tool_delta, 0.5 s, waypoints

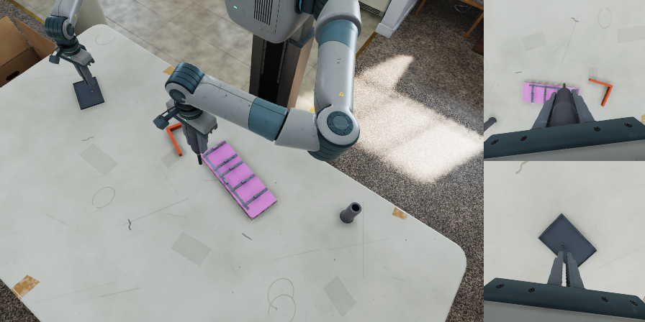R -591 1006 893, -1 100 0, -89 0 46, 8. L -107 796 478, 0 100 1, -80 0 60, 37. Base. Camera 1056, 3 88 47, 100 -3 0

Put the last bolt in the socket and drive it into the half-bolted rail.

R494502511500500456501 L500500499500500500463 B500500500
